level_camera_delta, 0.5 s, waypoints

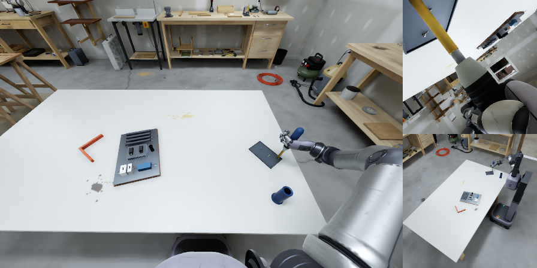R 399 496 421, -12 8 99, -98 15 -13, 0, tips 14 55 98, 18 60 105, 4 32 102, -10 44 101. Base. Head 0 50. Camera 1405, 0 76 65, 100 0 0

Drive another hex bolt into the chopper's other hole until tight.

R510499499499527500500t501511493i499494499m500498499r500500500 B500500500
